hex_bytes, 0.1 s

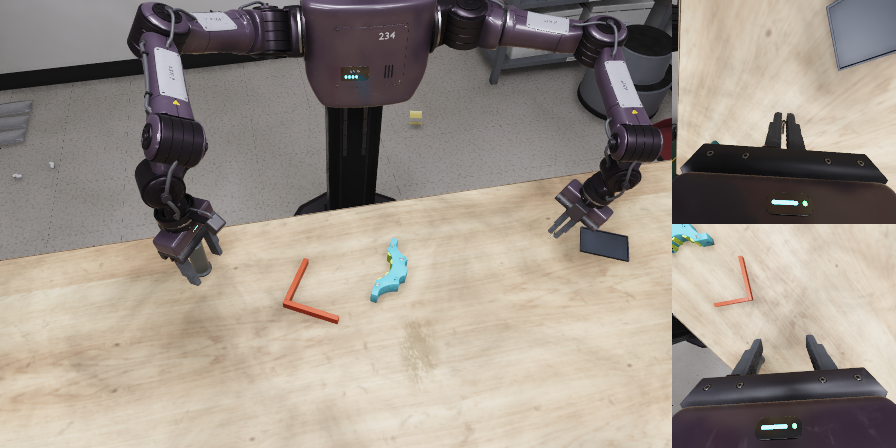R -241 843 572, 16 98 -7, -41 0 -91, 62. L 516 1027 790, -34 94 -2, 67 23 -70, 6. Base. Camera 1108, 0 79 62, 100 0 0

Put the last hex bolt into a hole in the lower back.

8008008008008008006F17637B681E82E79D9A4FF6800800800
